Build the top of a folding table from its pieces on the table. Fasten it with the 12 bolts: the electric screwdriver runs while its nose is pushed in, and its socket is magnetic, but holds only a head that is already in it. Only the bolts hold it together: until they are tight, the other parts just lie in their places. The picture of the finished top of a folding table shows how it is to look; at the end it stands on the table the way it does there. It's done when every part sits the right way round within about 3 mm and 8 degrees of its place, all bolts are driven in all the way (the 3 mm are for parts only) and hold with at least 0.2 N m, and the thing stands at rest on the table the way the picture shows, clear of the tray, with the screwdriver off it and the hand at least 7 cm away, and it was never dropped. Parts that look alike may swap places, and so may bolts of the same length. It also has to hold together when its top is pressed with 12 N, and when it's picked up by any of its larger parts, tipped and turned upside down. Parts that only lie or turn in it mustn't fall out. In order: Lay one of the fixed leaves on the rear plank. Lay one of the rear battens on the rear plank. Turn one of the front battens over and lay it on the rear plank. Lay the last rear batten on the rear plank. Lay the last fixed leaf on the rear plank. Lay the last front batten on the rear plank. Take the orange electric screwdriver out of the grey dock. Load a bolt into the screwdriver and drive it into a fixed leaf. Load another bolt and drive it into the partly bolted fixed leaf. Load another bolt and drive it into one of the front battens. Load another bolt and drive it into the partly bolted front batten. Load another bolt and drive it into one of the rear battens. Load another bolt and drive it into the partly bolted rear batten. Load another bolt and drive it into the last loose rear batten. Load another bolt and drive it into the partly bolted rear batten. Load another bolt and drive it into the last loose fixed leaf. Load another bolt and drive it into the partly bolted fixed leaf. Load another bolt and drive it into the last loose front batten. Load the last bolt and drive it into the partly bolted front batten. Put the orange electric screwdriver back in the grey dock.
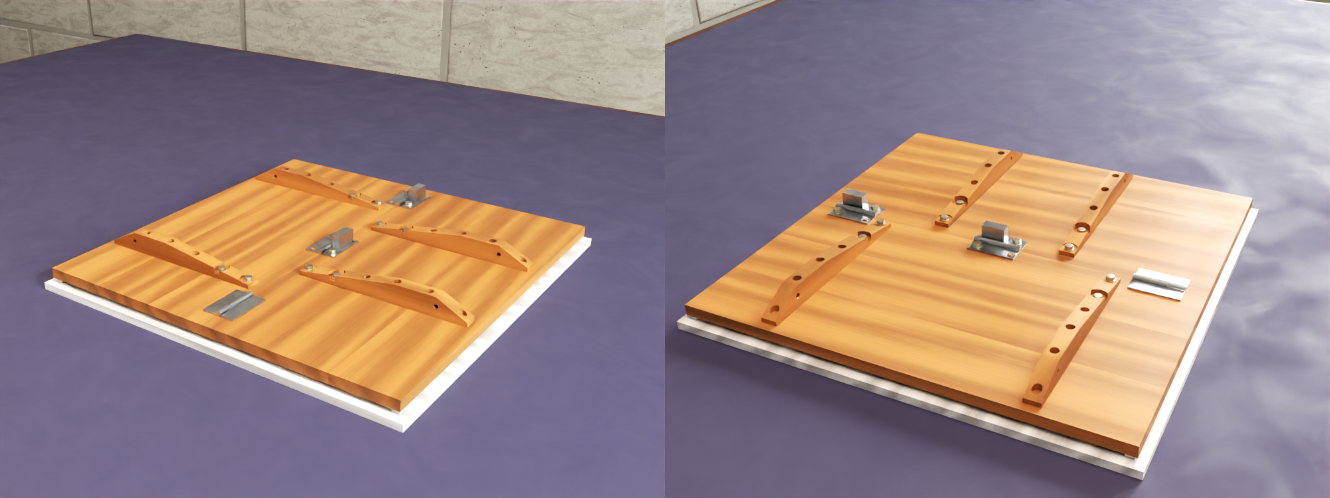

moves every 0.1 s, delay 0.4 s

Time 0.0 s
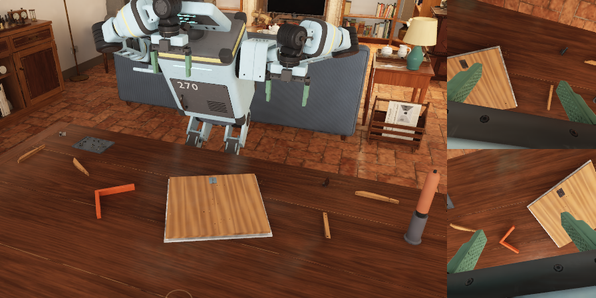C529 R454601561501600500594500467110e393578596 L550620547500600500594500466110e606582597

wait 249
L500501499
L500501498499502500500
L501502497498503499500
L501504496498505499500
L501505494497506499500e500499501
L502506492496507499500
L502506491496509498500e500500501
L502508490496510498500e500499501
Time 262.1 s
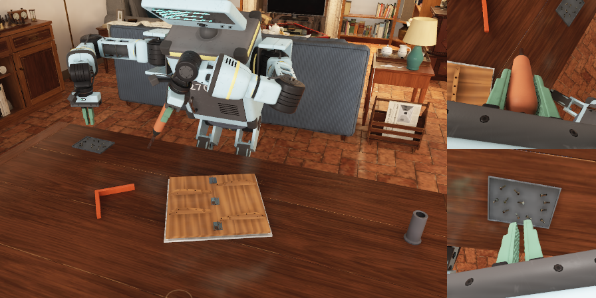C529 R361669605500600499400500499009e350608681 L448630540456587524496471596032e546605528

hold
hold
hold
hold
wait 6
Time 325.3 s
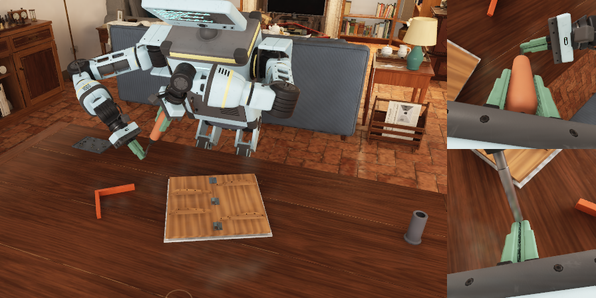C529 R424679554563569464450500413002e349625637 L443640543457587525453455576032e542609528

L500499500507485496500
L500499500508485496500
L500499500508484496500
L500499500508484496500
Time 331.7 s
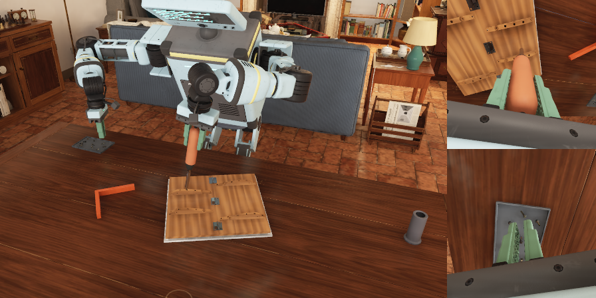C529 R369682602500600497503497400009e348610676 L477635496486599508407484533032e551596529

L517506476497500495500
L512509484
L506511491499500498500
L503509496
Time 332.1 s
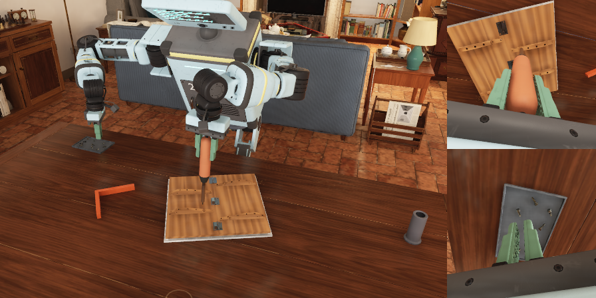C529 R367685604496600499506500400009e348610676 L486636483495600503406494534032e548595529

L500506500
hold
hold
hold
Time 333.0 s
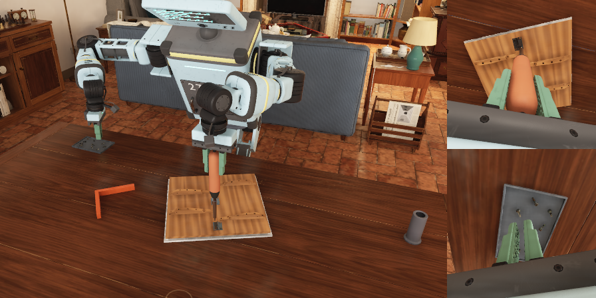C529 R367685604496600499506500400009e348610676 L491642475500600500406500534032e546597528

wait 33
L500500500
L500501500
L500503500
L500504500
L500505500
L500504500
L500503500
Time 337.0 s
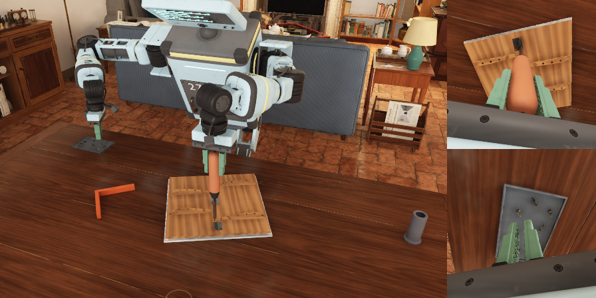C529 R367685604496600499506500400009e348610676 L491643475500600500406500534032e546597528

L500502500
hold
hold
hold
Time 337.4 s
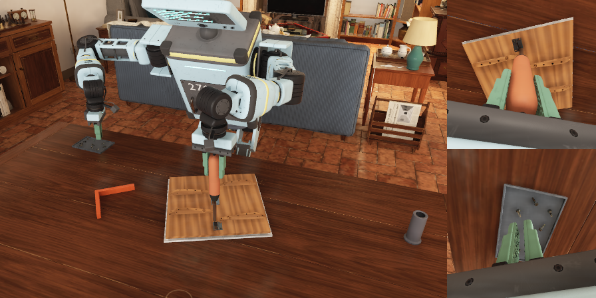C529 R367685604496600499506500400009e348610676 L491645475500600500406500534032e546599528

hold
hold
hold
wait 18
R500501501 L500500501
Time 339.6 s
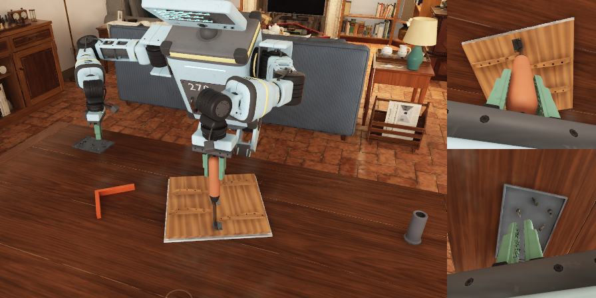C529 R367685604496600499506500400009e348610676 L491646475500600500406500534032e546599528

R500503501 L500503501
R501506501 L500505500
R501510500500499500500 L500505500
R500512500 L500507500
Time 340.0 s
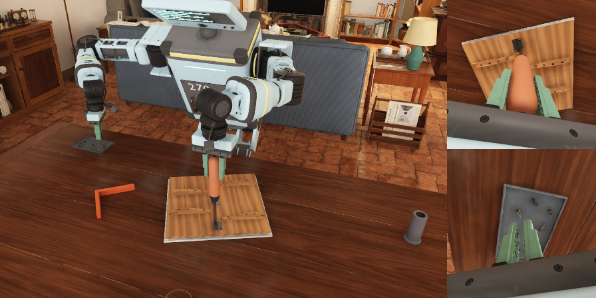C529 R367685605496600499506500400009e348610676 L491646475500600500406500534032e546599528

R500510500 L500508500
R500508500 L500508500
R500507500
R500506499
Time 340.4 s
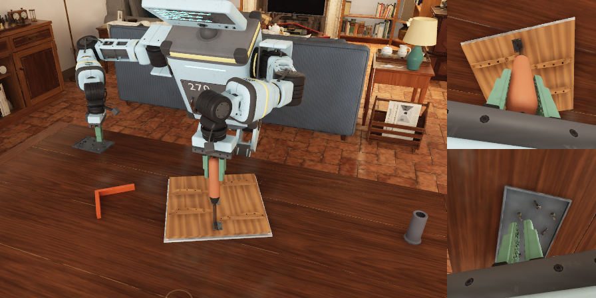C529 R367689605496600499507500400009e348611675 L491647475500600500406500534032e547600528

hold
R500501499
hold
R500501500501499501491
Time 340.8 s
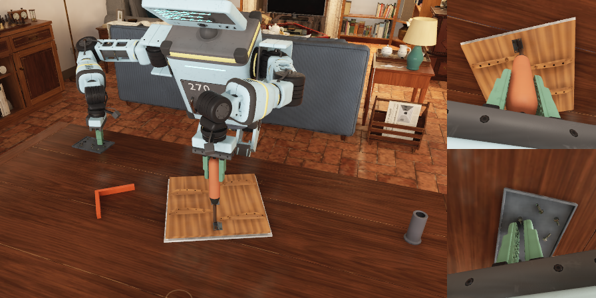C529 R367692605496600499507500400009e348612674 L491648475500600500406501534032e547600528

L500507500
R500501500500500500500
hold
hold
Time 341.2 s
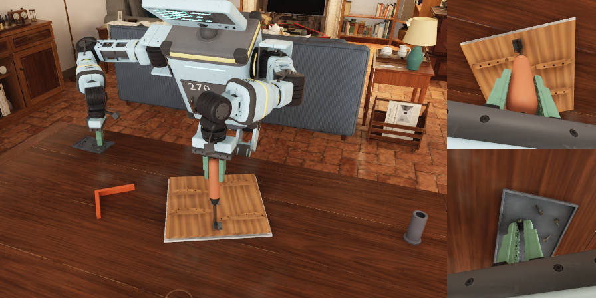C529 R367693605496600499507500400009e348612674 L491648475500600500406500534032e547600528

hold
hold
hold
hold
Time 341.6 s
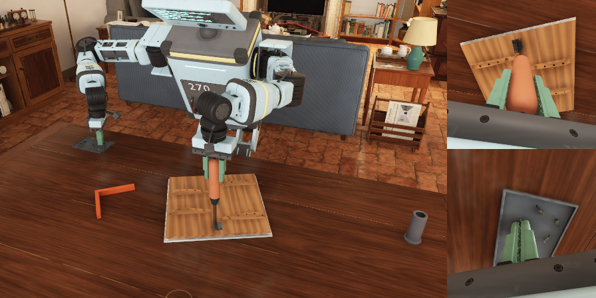C529 R367693605495600499507500400002e348612674 L491648475500600500406501534032e547600528

hold
hold
L500507500
hold
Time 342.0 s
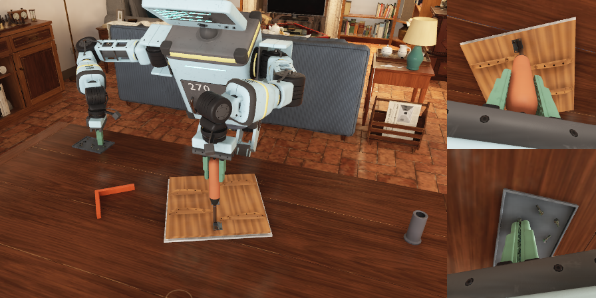C529 R367693605495600500507500400002e348612674 L491648475500600500406500534032e547600528

hold
hold
hold
hold
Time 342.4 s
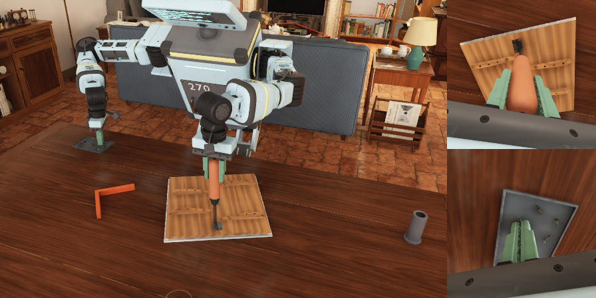C529 R367693605495600500507500400002e348612674 L491648475500600500406500534032e547600528

hold
hold
hold
L500507499
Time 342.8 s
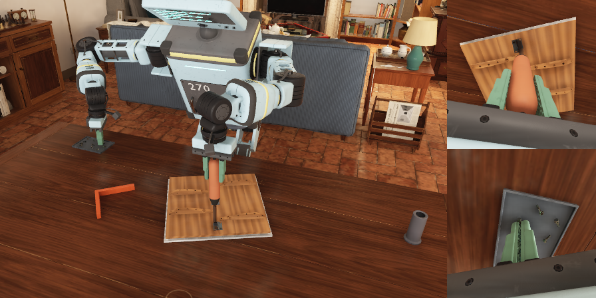C529 R367693605495600500507500400002e348612674 L491648475500600500406500534032e547600528

hold
hold
hold
hold
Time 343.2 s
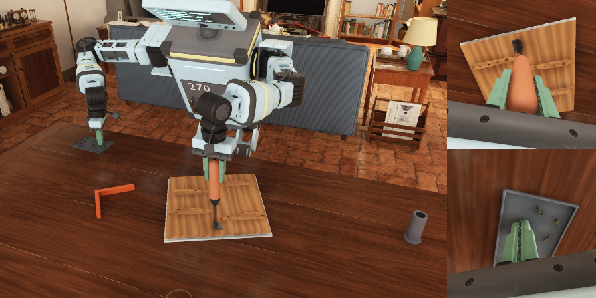C529 R367693605495600500507500400002e348612674 L491648475500600500406500534032e547600528

hold
hold
hold
hold
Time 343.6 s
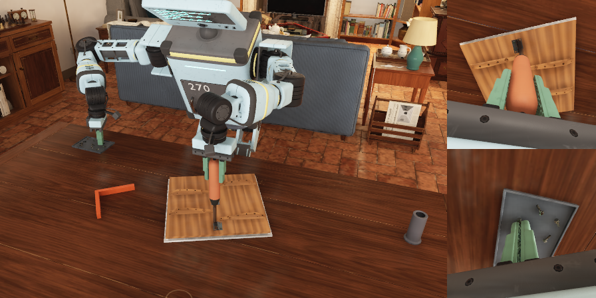C529 R367693605495600500507500400002e348612674 L491649475500600500406500534032e546600528

hold
hold
L500506500
hold
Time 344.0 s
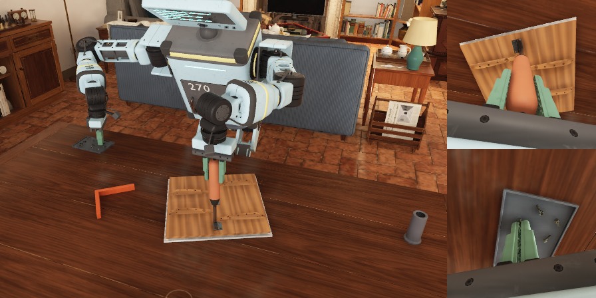C529 R367693605495600500507500400002e348612674 L491649475500600500406500534032e546600528

hold
hold
hold
hold
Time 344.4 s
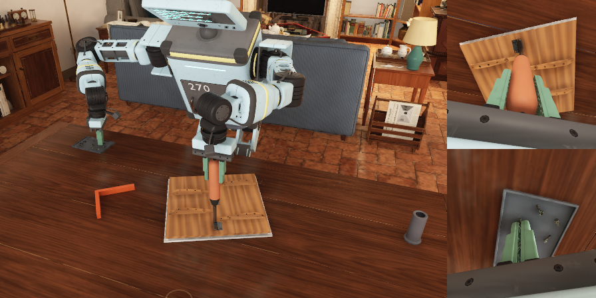C529 R367693605495600500507500400002e348612674 L491649475500600500406500533032e547600528

hold
hold
hold
hold
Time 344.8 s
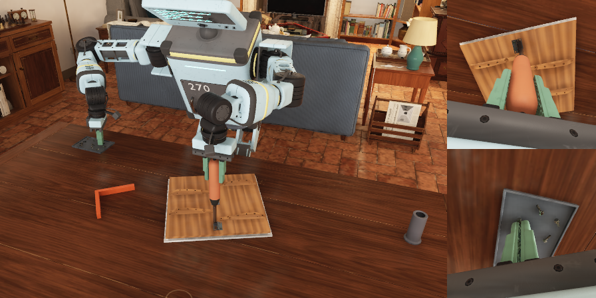C529 R367693605495600500507500400002e348612674 L491649475500600500406500534032e547600528

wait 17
R499500499 L500504499
R499498499 L500502500
R500493499 L499496500
R502489499 L499490500
R505488496499501498500 L497485504500502502500
R509489492498503496500 L494479511501505503500
R515491486497505494500 L489483518502509504500
R522494480496507491500 L484489525503513505500
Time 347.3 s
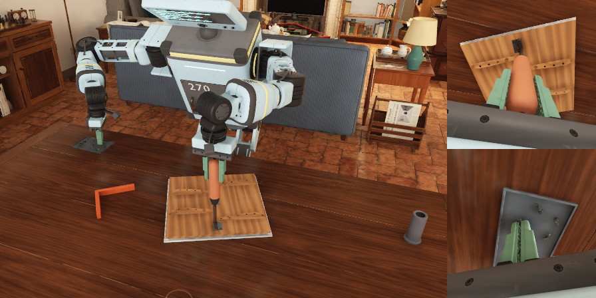C529 R367691605495600500507500400002e348611675 L491648475500600500406500534032e546600528

R525496478495507490500 L481492529503514506500
R526496477495508489500e497502485 L478492532502515507500
R526496476495508489500 L477492533502516508500
R526496475495507489500 L477494533502517508500
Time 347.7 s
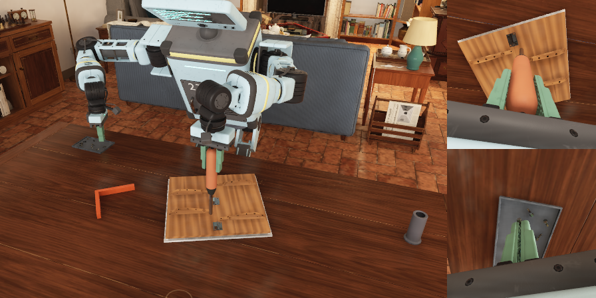C529 R372686600502600496502496400002e347612672 L487640481495600502410495543032e549597528

R527497476496507488500 L477495532502516508500
R526496477497508488500 L478494532501515508500e502501500
R527496477497508488500 L477493532500516509500
R528496476497507488500e500504481 L478493533500516509500
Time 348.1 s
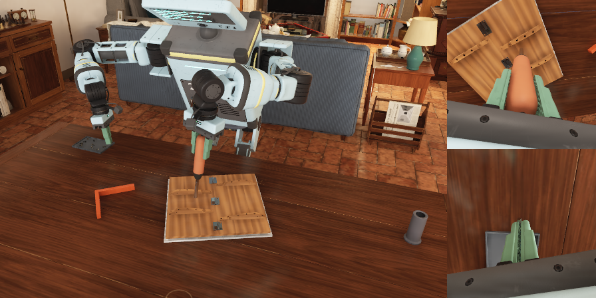C529 R384684589517598488489490401002e346613665 L478637495486599508424484563032e552599528

R527497476497507488500 L477494533500516509500
R527497476497507488500 L477496533500515510500
R527497477498507488500 L478497533499515510500
R528495476498507488500 L477494533498515510500
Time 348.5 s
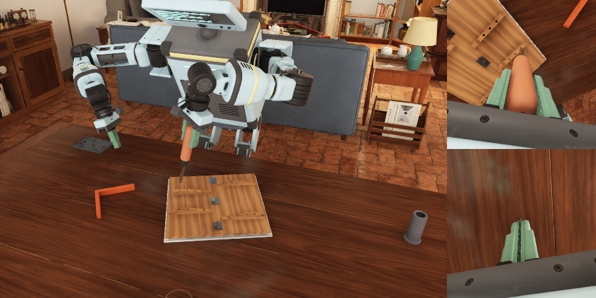C529 R396683579533592480475488404002e346616657 L468635510476596513444475579032e552600528

R527496476498507488500 L477495532498514509500
R527496476498506488500 L477496531498514509500
R526496477499506488500e504508479 L479500528498513509500
R524496479499505489500 L482503524499510507500
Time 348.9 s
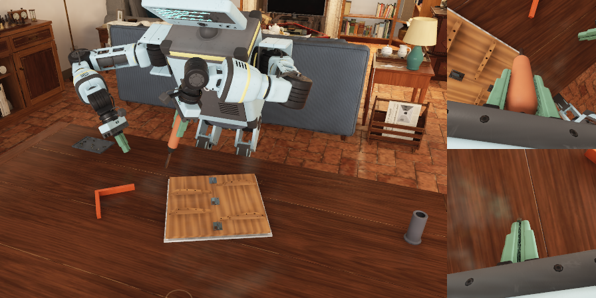C529 R408681568547584473463491407002e346620648 L458633524466592518469470590032e550602528

R518497484499504491500 L487506517499506505500
R512498490500502494500 L490508510
R506499495500501497500 L494509506500501501500
L496506503
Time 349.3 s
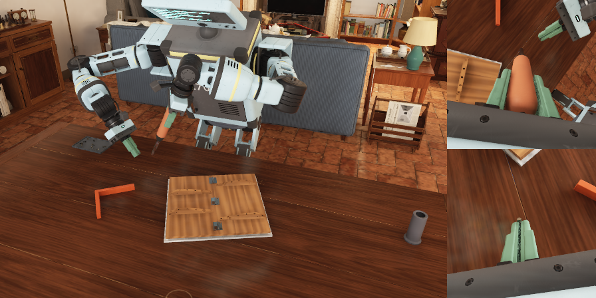C529 R419680557558574467453497412002e348624639 L449633538458588523491471595032e545606528

L499503501
hold
hold
hold
